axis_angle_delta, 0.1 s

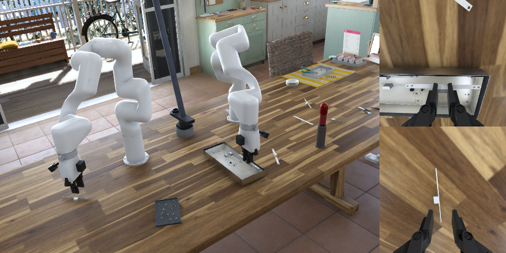R 179 -653 68, 0 0 -100, -68 73 0, 34. L 485 26 71, -3 -1 -100, 100 -7 -3, 17. Camera 1476 -857 920, -76 46 -46, 55 83 -8

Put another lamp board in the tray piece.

left position: 0.1 0.0 -0.4; gripper: 0.9
